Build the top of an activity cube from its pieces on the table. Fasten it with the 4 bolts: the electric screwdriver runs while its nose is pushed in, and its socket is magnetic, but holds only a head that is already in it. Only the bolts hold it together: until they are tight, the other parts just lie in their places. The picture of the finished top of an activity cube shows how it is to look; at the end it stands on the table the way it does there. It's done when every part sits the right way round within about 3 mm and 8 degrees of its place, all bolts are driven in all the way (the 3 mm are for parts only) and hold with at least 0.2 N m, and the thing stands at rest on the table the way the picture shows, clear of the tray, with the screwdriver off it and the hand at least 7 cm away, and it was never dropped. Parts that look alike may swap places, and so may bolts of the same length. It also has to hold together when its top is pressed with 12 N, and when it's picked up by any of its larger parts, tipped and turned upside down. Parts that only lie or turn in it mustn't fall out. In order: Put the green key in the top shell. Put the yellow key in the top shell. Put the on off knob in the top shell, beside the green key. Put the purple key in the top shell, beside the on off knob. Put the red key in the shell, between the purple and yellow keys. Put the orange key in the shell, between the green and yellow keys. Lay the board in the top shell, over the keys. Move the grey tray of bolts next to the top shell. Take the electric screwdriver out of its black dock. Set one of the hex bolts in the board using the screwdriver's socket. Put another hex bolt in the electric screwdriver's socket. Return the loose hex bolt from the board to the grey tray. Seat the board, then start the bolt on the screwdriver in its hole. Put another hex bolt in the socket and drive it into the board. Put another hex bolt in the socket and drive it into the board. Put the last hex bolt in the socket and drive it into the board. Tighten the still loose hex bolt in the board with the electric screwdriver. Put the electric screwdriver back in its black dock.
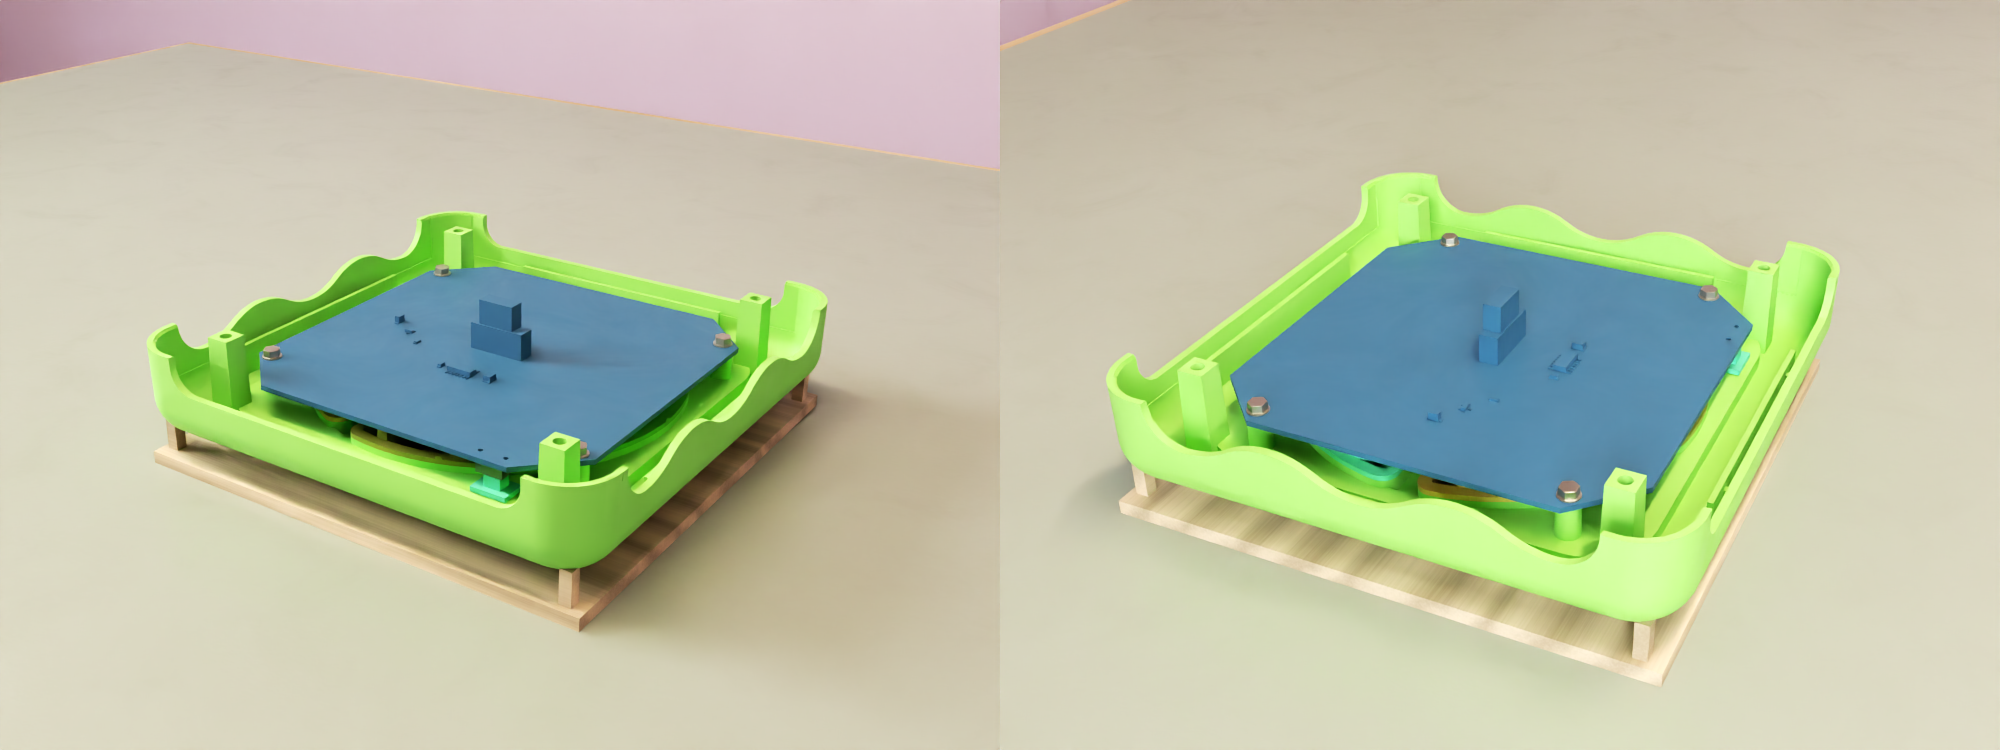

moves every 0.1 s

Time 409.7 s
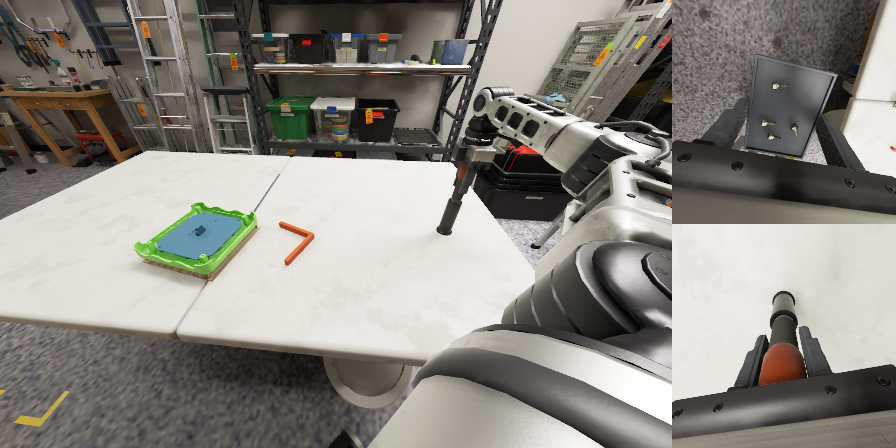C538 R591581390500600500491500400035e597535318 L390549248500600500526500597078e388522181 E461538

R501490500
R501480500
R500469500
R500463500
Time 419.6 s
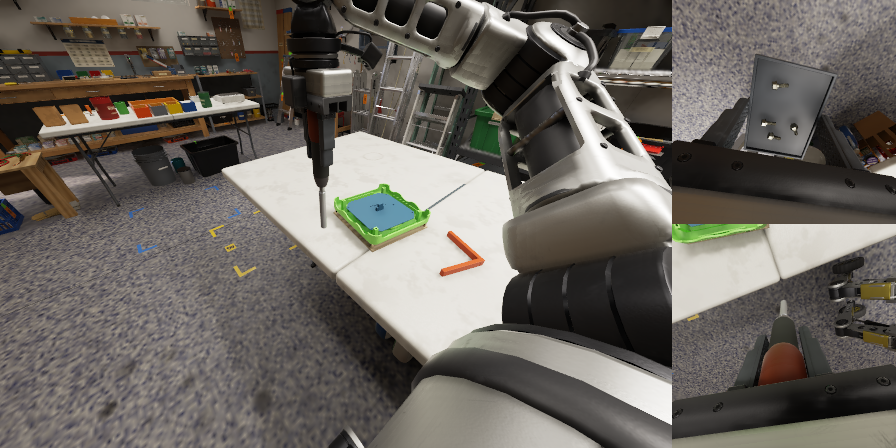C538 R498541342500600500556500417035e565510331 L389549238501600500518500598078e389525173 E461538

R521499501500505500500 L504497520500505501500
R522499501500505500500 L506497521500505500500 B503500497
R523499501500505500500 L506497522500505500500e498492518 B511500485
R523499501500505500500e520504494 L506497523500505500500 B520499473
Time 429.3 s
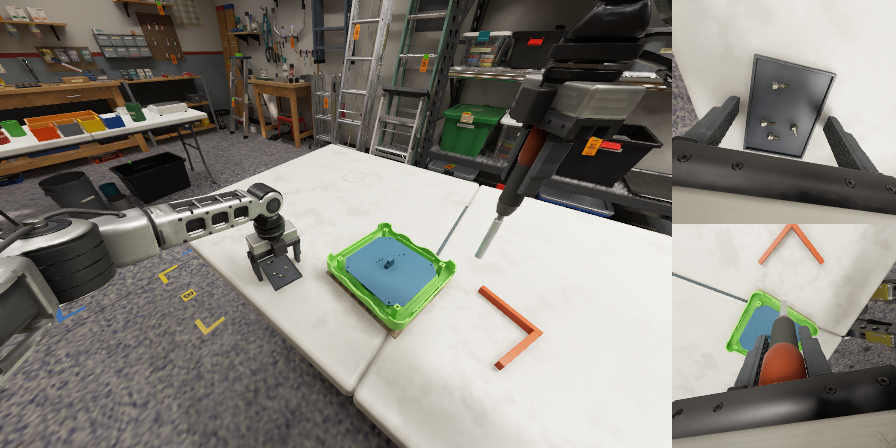C538 R570542322500600500493500400035e618514275 L466621349500600500580500559098e424551292 E494538

hold
L500499499
L500491499
L500481499
L502475497e494485501
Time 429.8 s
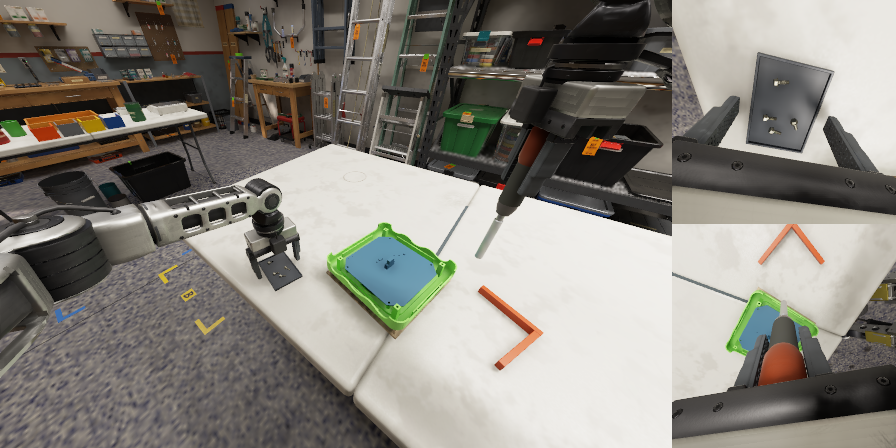C538 R570542322500600500493500400035e618514275 L465616349500600500580500559098e423549292 E494538

L505473494
L505476493
L504482494
L502491497
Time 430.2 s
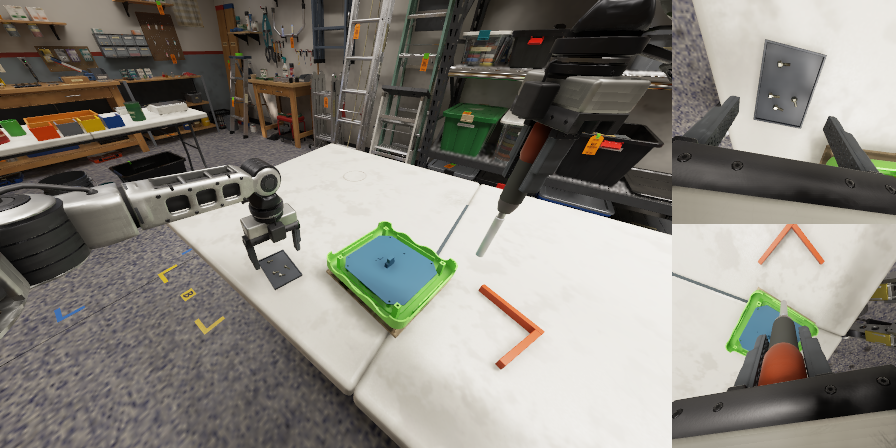C538 R570541322500600500493500400035e618513275 L467605347500600500580500559098e420542292 E494538

L501497499
hold
hold
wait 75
L500498500500498500494
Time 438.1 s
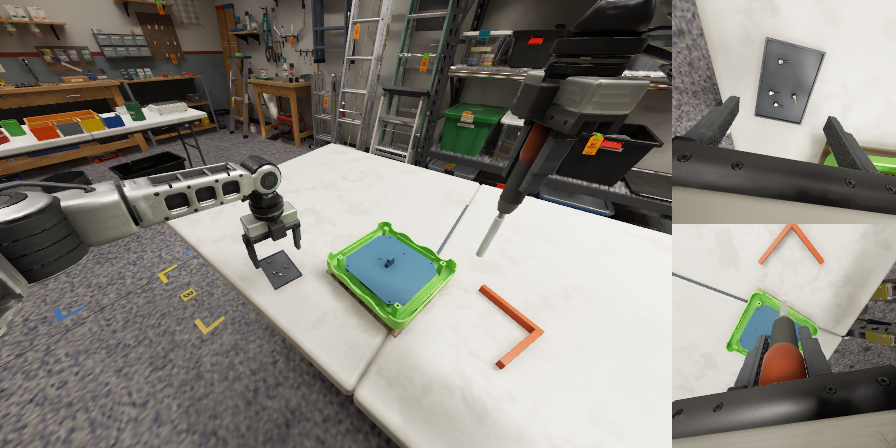C538 R570541322500600500493500400035e618513275 L468605346500600500580500559098e420542292 E494538

L500494500500491500500
L499492501500482499494
L497492503500474499500
L494495506500470500494e501495501
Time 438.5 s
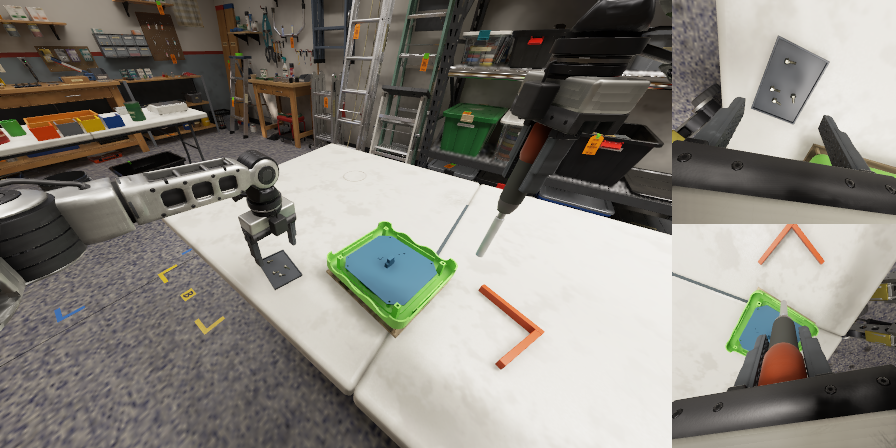C538 R570541322500600500493500400035e618513275 L467602347501600500563500578086e420541292 E494538

L493497509500468501500
L492499510500468500494
L492500510500468500500
L491501510500468500494
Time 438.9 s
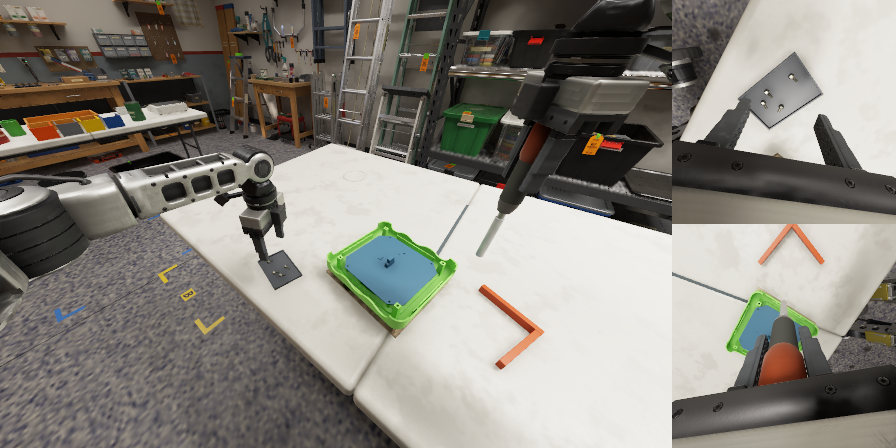C538 R570541322500600500493500400035e618513275 L463601351500600500519500598074e421541293 E494538

L492501510500468500500
L492503509500467500494
L494507507500467500500e503501501
Re500499500 L496512505501468500494
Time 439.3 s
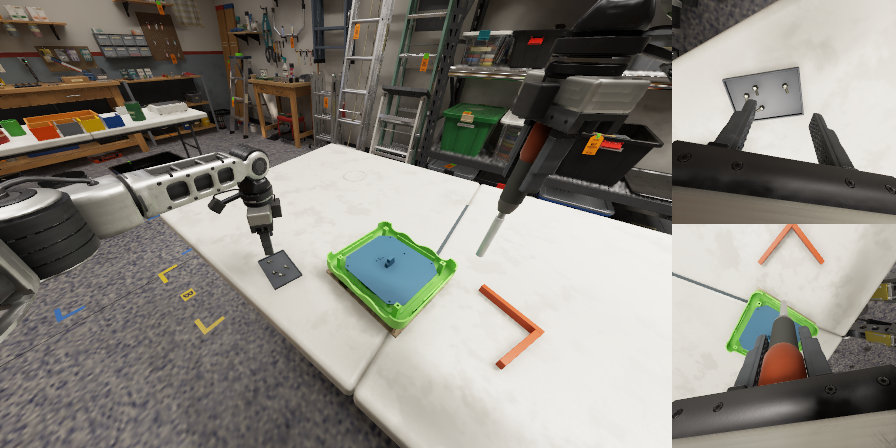C538 R570541322500600500493500400035e618513275 L460602355500600500469500595062e423541293 E494538

L498516502501469500500
L499518500500472500494
L500517500499478500500
L500510500500486500494
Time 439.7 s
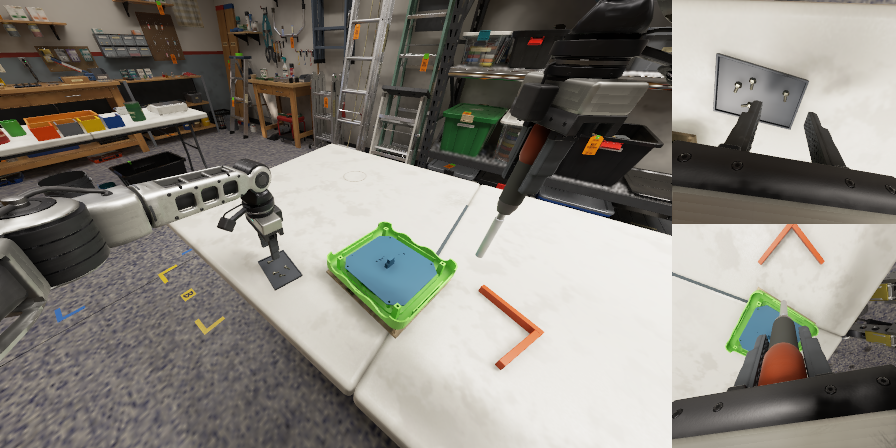C538 R570542322500600500493500400035e618513275 L460610355500600500433500574050e425545294 E494538

L500504499500494500500
L500501500500498500494
hold
L500500500500501500494
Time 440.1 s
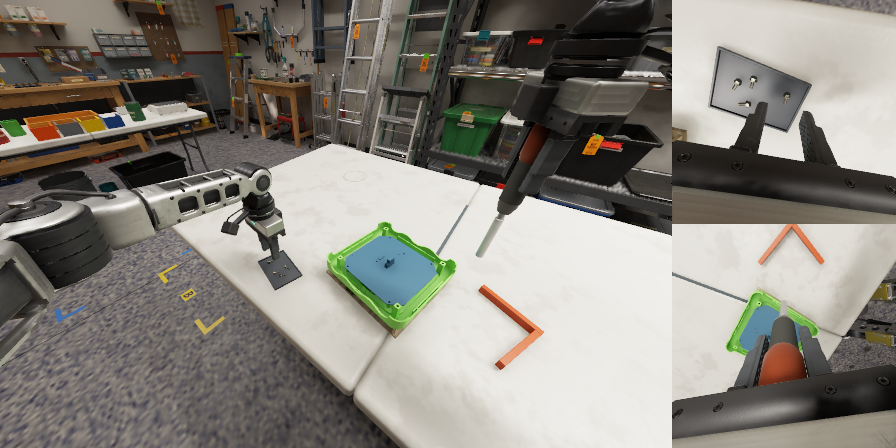C538 R570542322500600500493500400035e618513275 L460612355500600500429500570038e425546294 E494538

hold
L500499500500500500494
hold
L500500500501500500494
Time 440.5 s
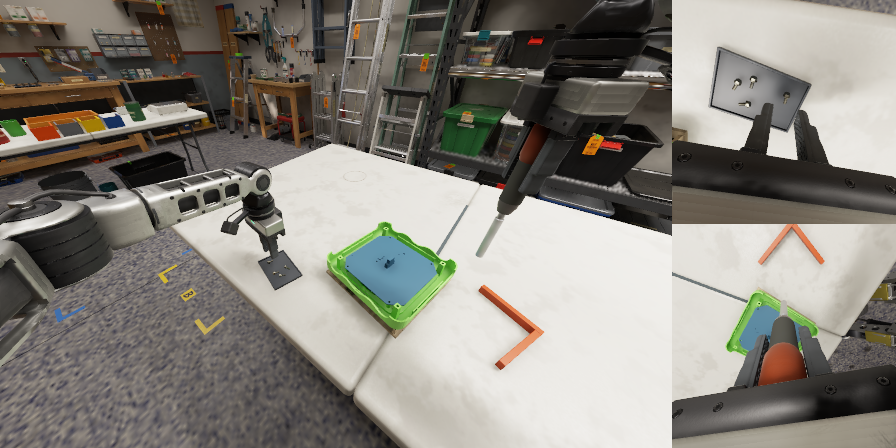C538 R570542322500600500493500400035e618513275 L460611355500600500429500571026e425545294 E494538

hold
L499500500500500500494
hold
L500500500500500500497
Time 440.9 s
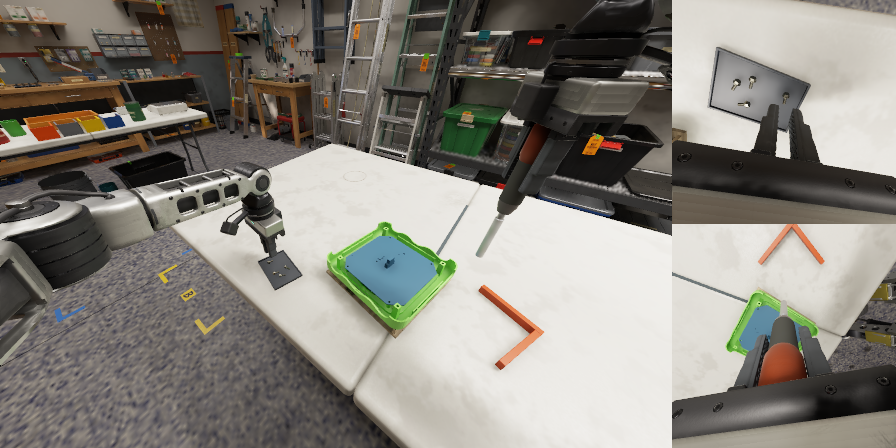C538 R570542322500600500493500400035e618513275 L459611355500600500429500571014e424545293 E494538

hold
hold
L500503500
L500510500500498500500
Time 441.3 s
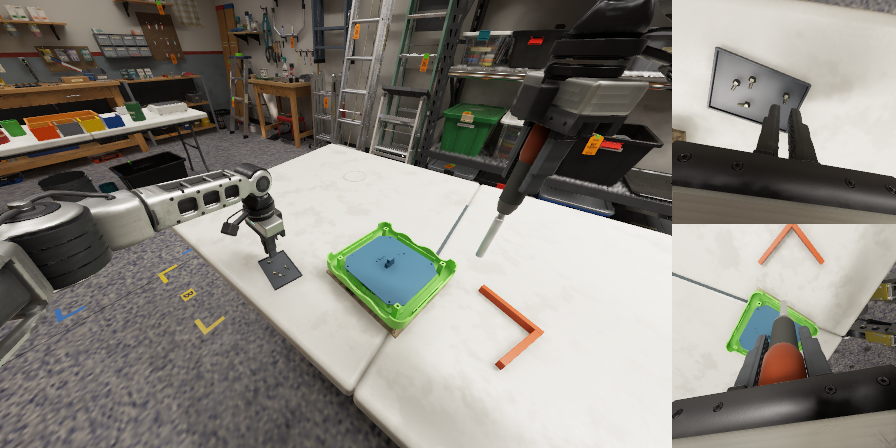C538 R570542322500600500493500400035e618513275 L459613355500600501429500570011e424546293 E494538

L500514500
L501515500500498500500
L500513500
L500510500
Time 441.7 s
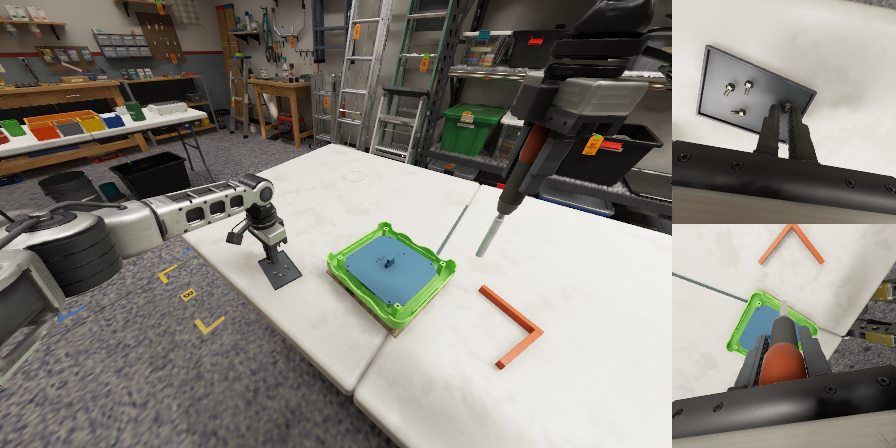C538 R570542322500600500493500400035e618513275 L460619355500600500427500568011e426549293 E494538

L500507500
hold
hold
hold
L500503500500500500497
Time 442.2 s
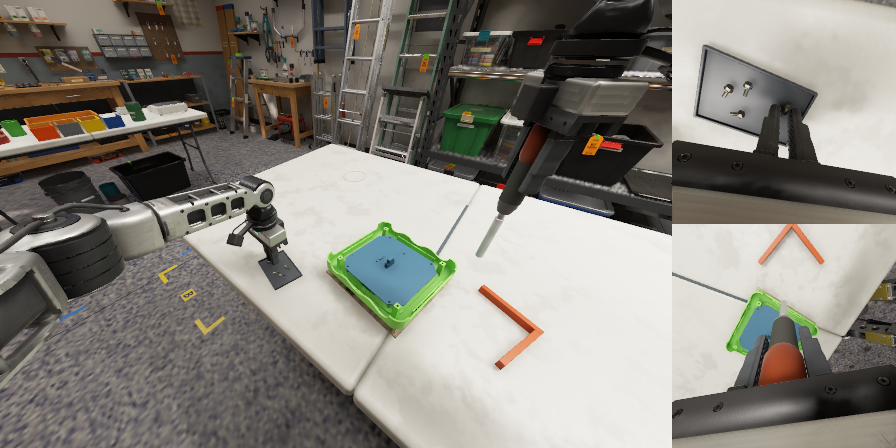C538 R570542322500600500493500400035e618514275 L460619356500600500427500568011e426550294 E494538

hold
hold
L499502500500500500497
hold
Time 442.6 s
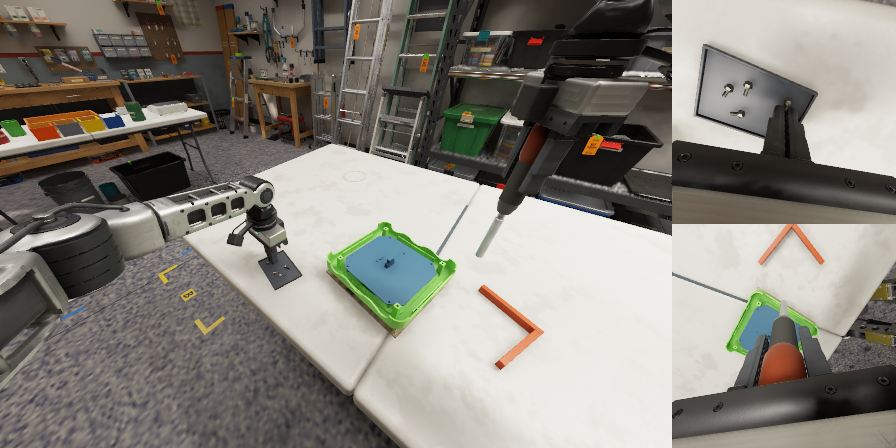C538 R570542322500600500493500400035e618514275 L460619356500600500427500568002e426550293 E494538

hold
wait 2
L499503499500500500508
hold
hold
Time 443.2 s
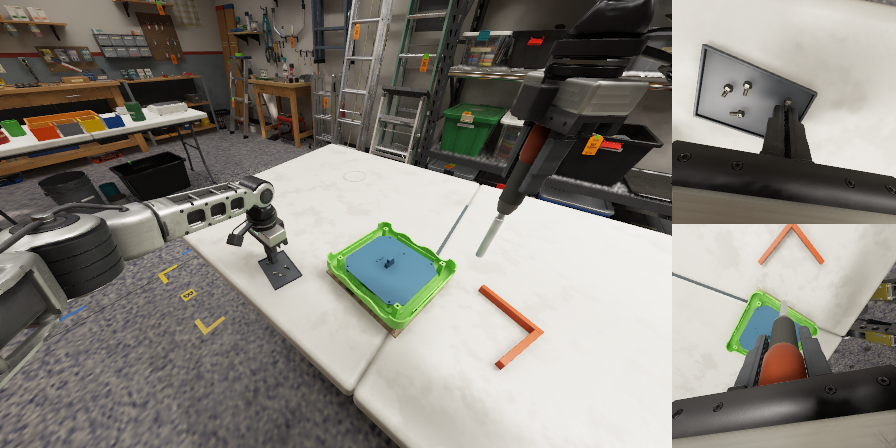C538 R570542322500600500493500400035e618513275 L460619356500600501427500568003e426550293 E494538

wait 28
R499499499 L500501499
R493495493 L500492499
R485491484e498488496 L500480499499499499500
R478489476e496479492 L501464499497493496500
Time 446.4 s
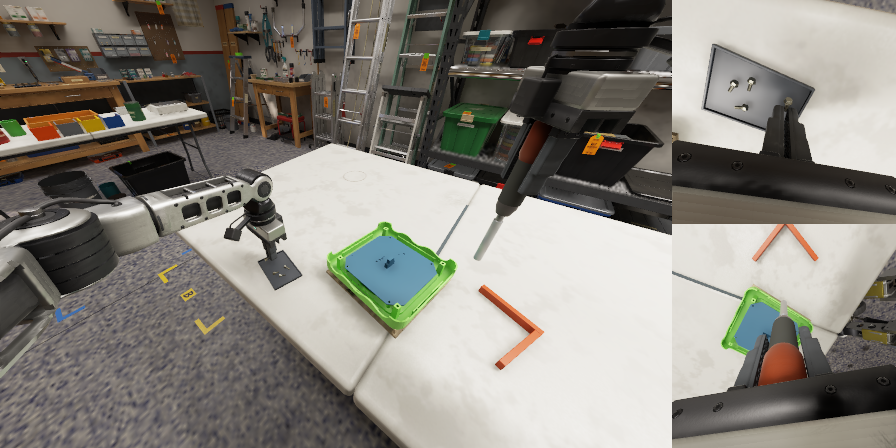C538 R565540317500600500493500400035e618511275 L460613355501600499426501567003e425548293 E494538

R475491473e495476490 L506456497495488492500
R482502481500500500500 L521465490492482489500
R493513492 L536480483488478487500
R500513499 L545491479486477486500
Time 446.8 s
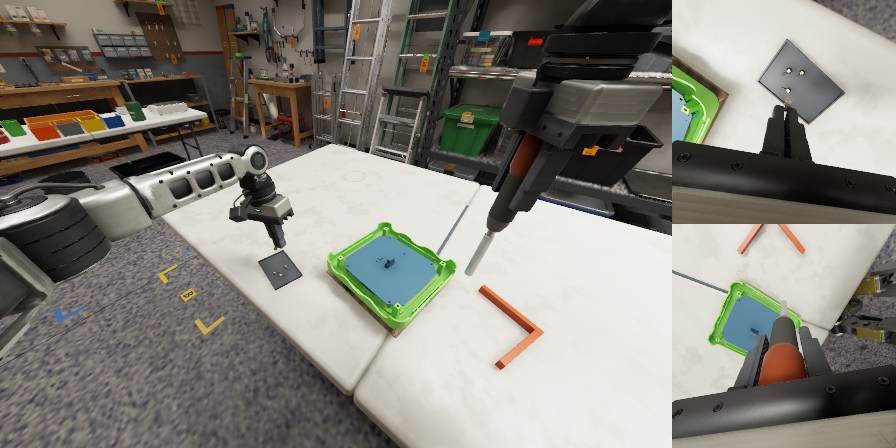C538 R560542311500600500493500400035e617506272 L471600350520597489412523541003e424544294 E494538

L547495477485477486500
R499499500 L548496476484477487500e504510500
Re499497499 L549495477483477488500
L549494478481478489500
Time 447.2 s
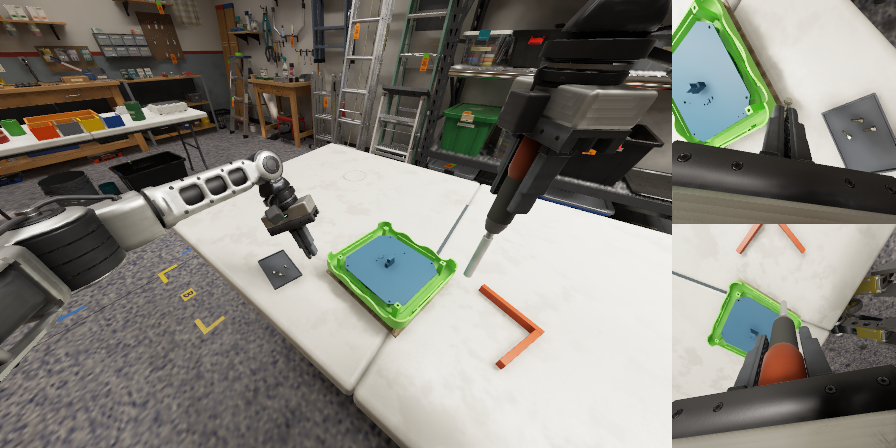C538 R559542311500600500493500400035e617507272 L493598340544587477411545501003e427548294 E494538

L548494477480479489500
L548495477479480489500
L548494479478481490500
L548494479477483490500
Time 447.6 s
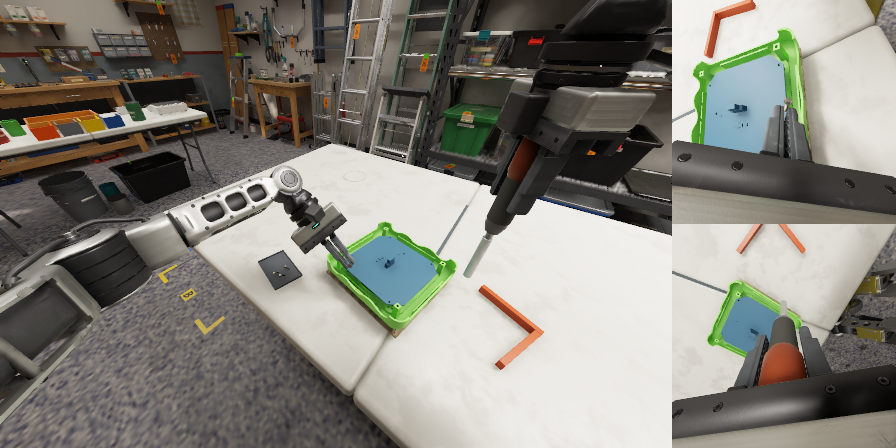C538 R559542311500600500493500400035e617506272 L514595330564569467424551459003e431556293 E494538

L547493479476484491500
L546493479474485492500e516517497
L546493479473486492500
L546493479473488492500
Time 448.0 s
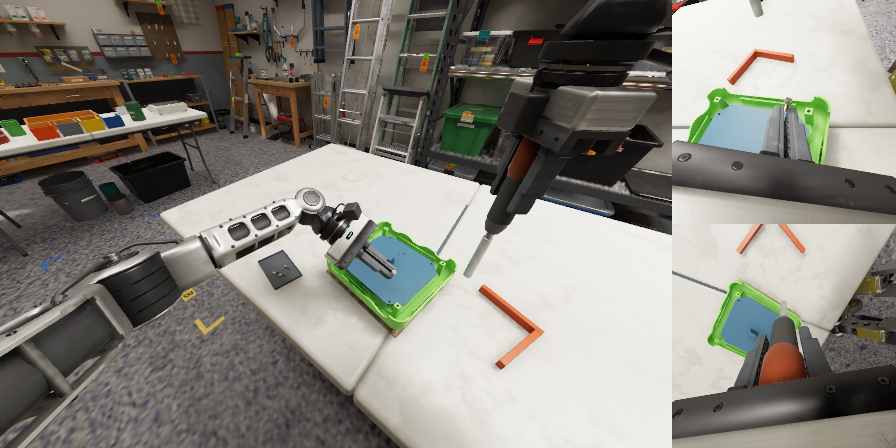C538 R559542311500600500493500400035e617506272 L535592321580545460443536426003e439564292 E494538

L546493479473490493500
L545493480473490493500
L542493482474491493500
L533494486479493494500e518513492
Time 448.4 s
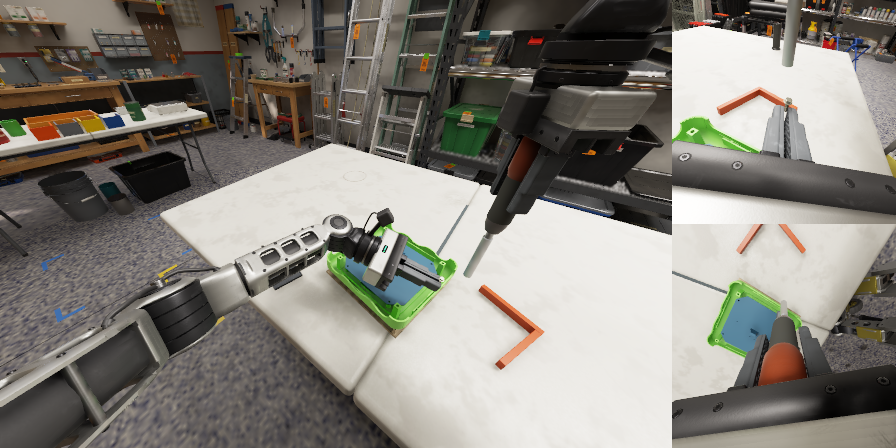C538 R559542311500600500493500400035e617506272 L554589313589519459456508410003e450573288 E494538

L523495490485495496500
L512498494492497498500
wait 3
L500500500
hold
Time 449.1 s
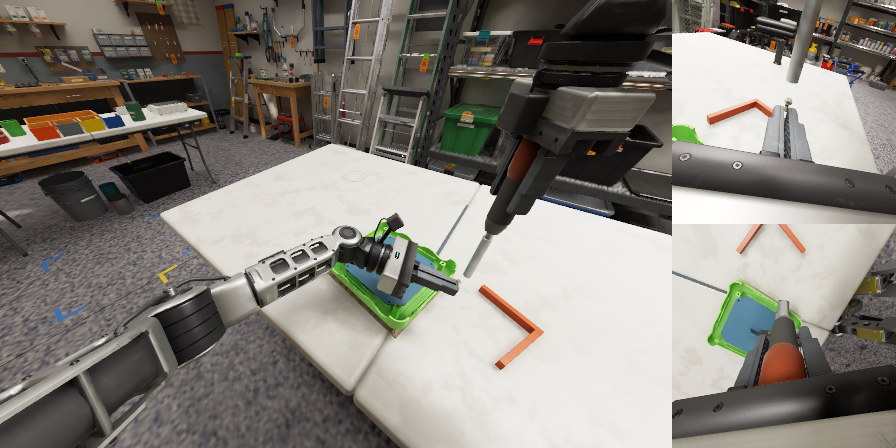C538 R559542311500600500493500400035e617506272 L559588311591513460460500408003e453575287 E494538

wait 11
R499500500
R497505501
R494510502
R494511502
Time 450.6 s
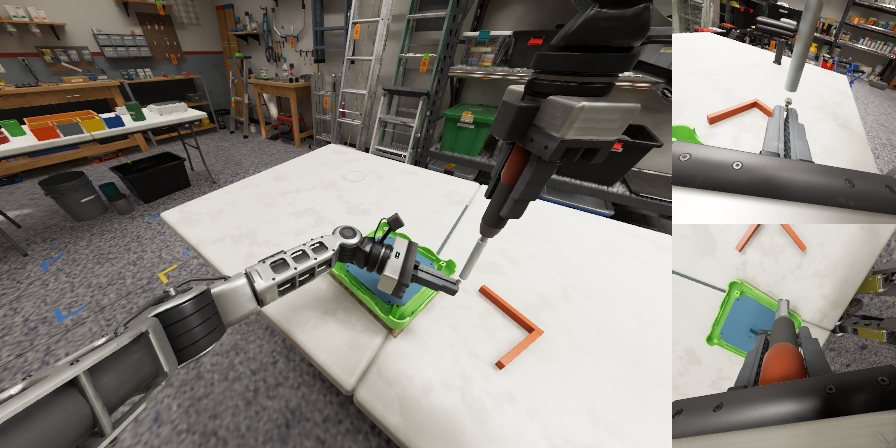C538 R558545311500600500493500400035e617507273 L559588311591513460460500408003e453575287 E494538

R496509501
R499506500 L500499500
R500505500
R500505500
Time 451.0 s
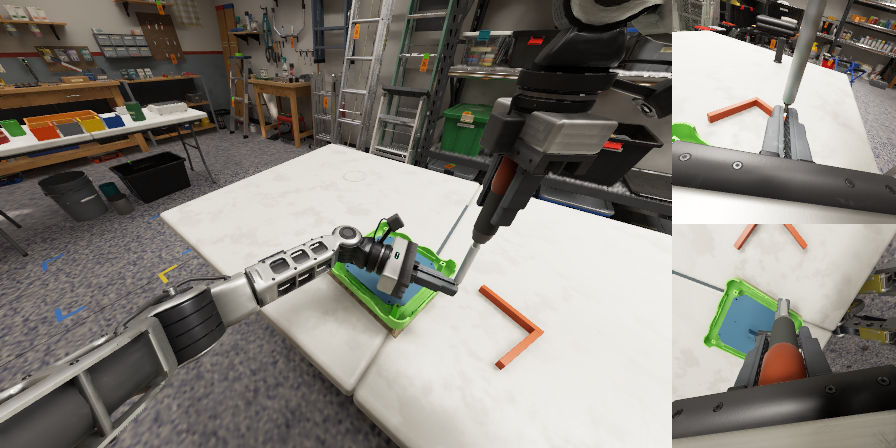C538 R557548312500600500493500400035e617507274 L558589311591514460460500408004e453575287 E494538

R500506500 L500497500500500499508
R500506500
R500505500
R500504499
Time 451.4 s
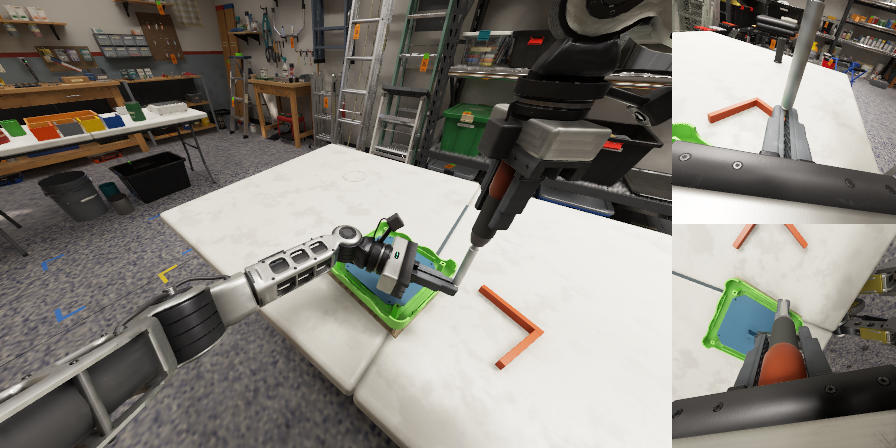C538 R557549312500600500493500400035e617508274 L558589311591514460460500408003e453575287 E494538

hold
hold
R499501500 L501499499
hold
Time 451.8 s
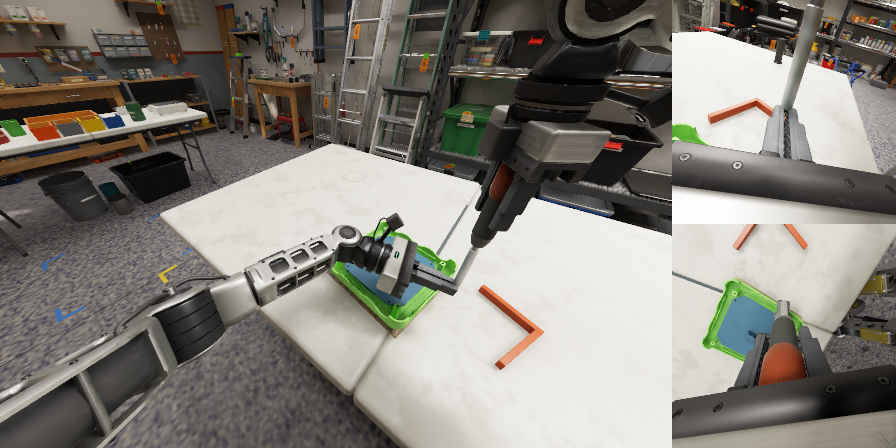C538 R557549311501600500493500400035e617508274 L558588311591514460460500408003e453575287 E494538

hold
hold
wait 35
R500499500
R499498500
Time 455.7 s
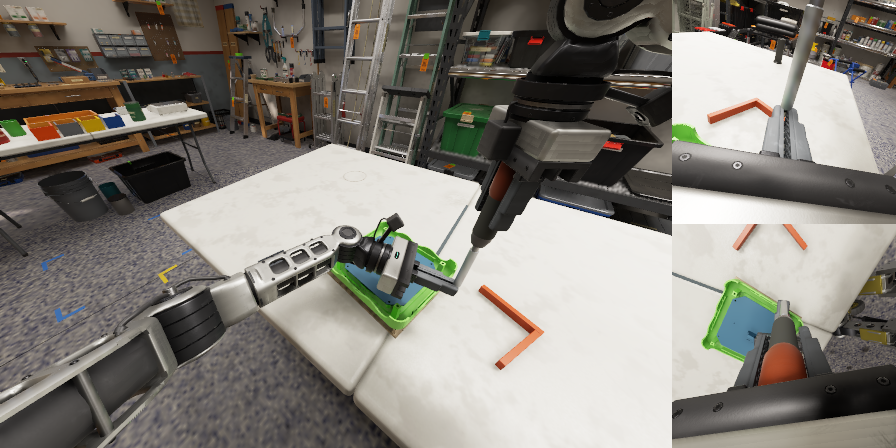C538 R557549311501600500493500400035e617508274 L558588311591513460460500408003e453575287 E494538

R499498500
L500500500500500500515
L500501500500500500508
L500501500500500500497
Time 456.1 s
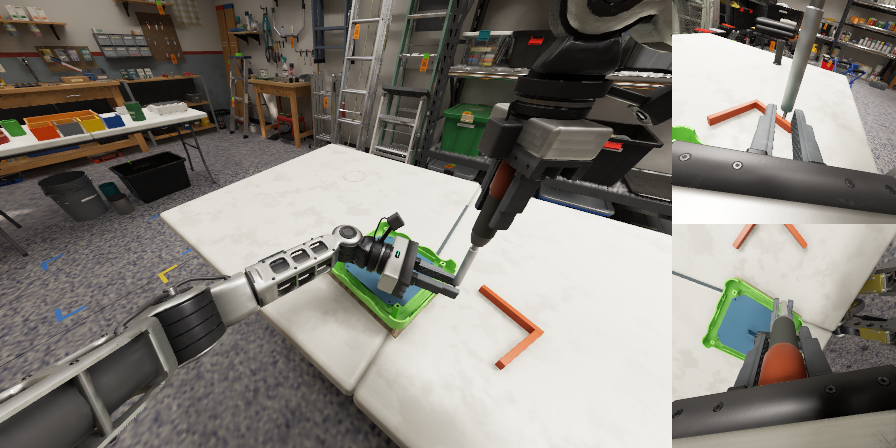C538 R557549311500600500493500400035e617508274 L559588311591513460460501408011e453575287 E494538

R500500500 L500501500500500501494
R500499500 L499501500500500501497
L500500500500500500505
hold
